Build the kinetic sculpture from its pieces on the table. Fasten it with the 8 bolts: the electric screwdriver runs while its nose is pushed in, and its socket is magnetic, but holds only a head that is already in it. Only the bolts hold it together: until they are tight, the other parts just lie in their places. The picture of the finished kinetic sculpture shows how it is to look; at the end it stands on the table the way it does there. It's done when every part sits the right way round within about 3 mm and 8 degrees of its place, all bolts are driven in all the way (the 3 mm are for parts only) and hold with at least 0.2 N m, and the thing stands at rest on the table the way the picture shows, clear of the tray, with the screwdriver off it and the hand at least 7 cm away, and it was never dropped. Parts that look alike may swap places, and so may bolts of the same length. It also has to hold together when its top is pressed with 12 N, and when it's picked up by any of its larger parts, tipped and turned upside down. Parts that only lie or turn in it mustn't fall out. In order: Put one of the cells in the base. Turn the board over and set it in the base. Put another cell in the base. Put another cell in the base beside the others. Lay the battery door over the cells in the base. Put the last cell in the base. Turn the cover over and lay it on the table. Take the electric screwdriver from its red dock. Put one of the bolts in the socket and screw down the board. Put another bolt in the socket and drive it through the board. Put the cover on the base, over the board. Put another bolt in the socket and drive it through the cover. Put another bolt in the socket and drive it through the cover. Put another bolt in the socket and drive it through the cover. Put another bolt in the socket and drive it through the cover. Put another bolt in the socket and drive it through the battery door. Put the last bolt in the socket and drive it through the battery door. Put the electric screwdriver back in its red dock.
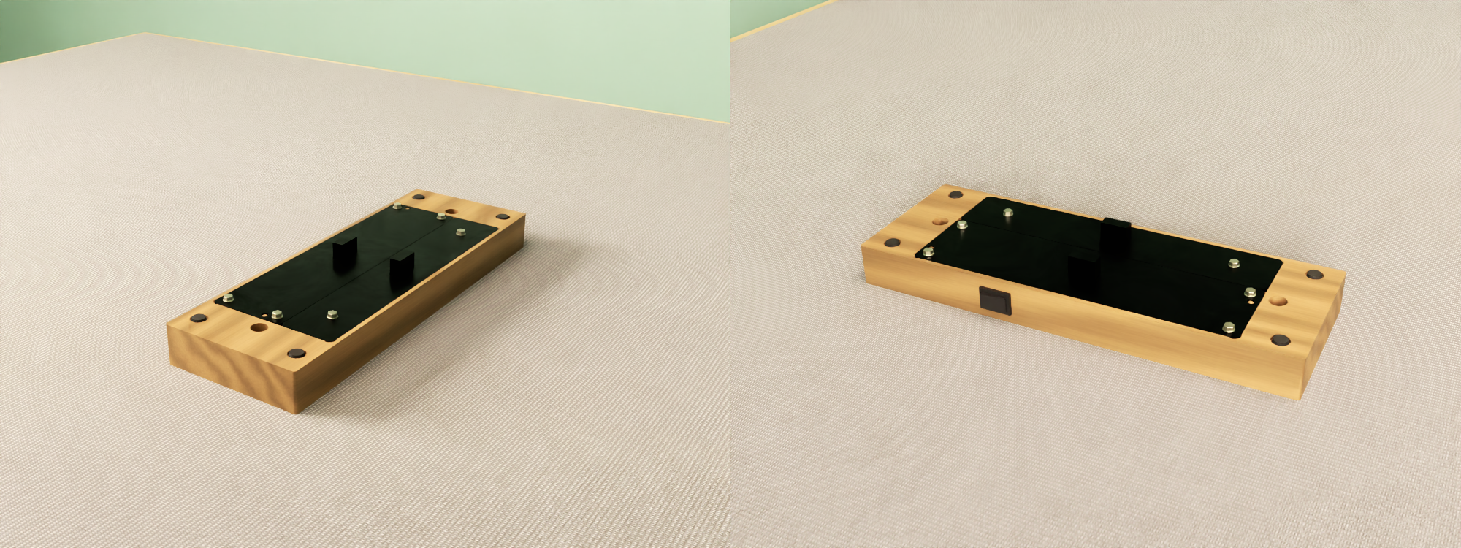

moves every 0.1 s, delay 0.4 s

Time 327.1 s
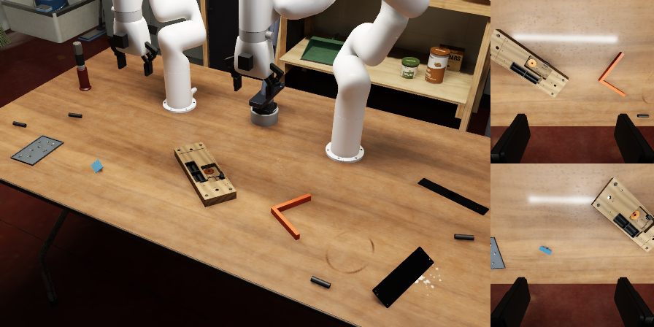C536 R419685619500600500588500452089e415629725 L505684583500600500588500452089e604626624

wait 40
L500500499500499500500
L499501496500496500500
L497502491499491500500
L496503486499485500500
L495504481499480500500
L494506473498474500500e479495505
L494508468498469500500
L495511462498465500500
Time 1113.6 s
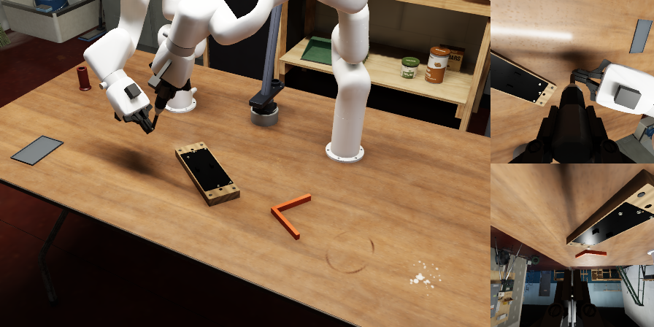C536 R427724602558568454562500578002e438623705 L444687590466592521415460534030e562626622

L499499500506483495500
L499499500506483496500
L499499500506484496500e495501503
L500500500507483495500
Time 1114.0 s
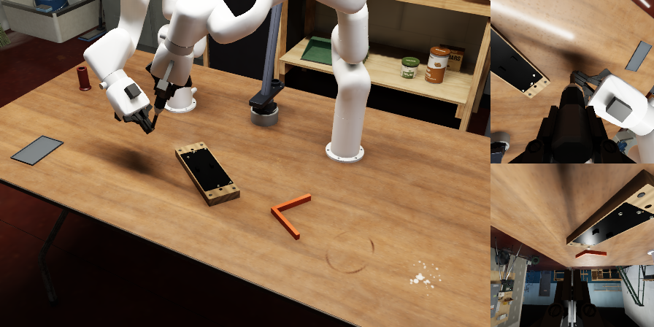C536 R427724602558568454562500578002e438623705 L443687590467592520407465508030e561626622

L500500500507483495500
L499500499505486496500
L499500499502493498500
L500499499
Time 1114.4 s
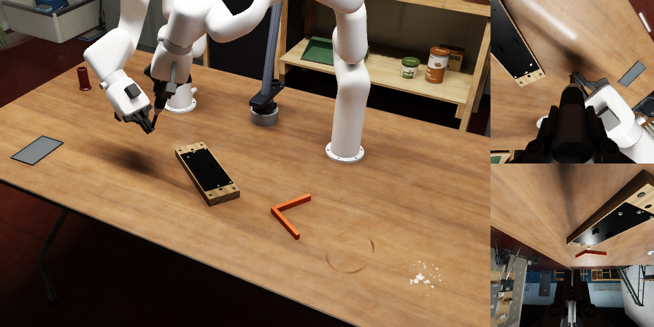C536 R427724602558568454562500578002e438623705 L443687590468593521406472482030e560627622

hold
hold
hold
hold
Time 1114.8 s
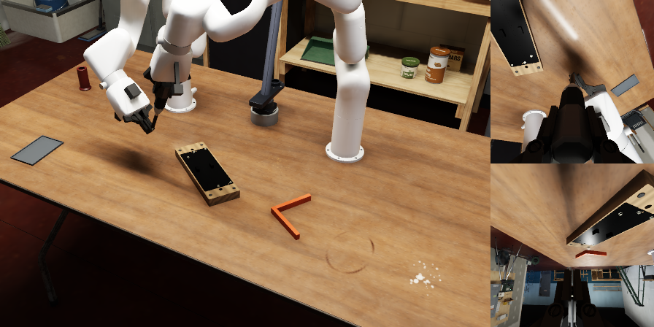C536 R427724602557568454562500578002e438623705 L443687590470593521409478465030e558627623

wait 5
L500499500501499500500
hold
L500499499500500500500
hold
hold
hold
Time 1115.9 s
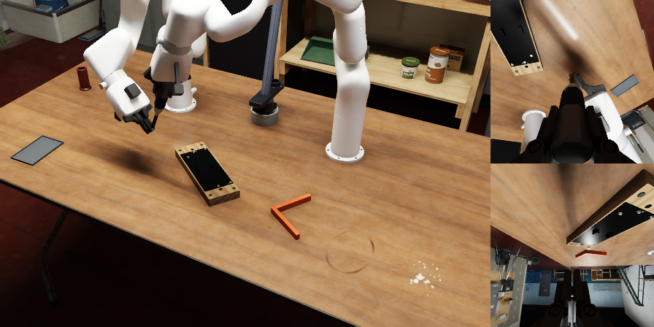C536 R427724602558568454562500578002e438623705 L443687590469593521409478464030e559627623

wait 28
L501498500
hold
hold
hold
hold
hold
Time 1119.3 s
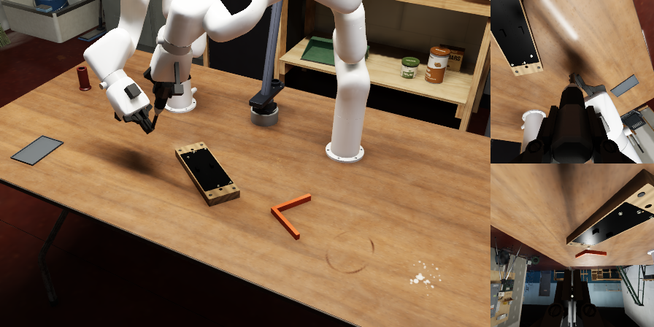C536 R427724602558568454562500578002e438623705 L443686590470593521409478465030e559627623

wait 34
L500499501
L499498502
L499499502
L498500502
L499502501
L500501501499503501500
L501501500497509503500
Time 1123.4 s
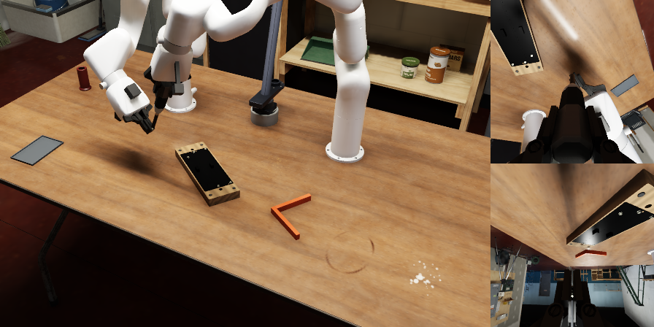C536 R427724602558568454562500578002e438623705 L443686590470593521409478465030e559627623

L501501500495514504500
L501500500494517505500
L501500501494518505500
L501500501494517505500
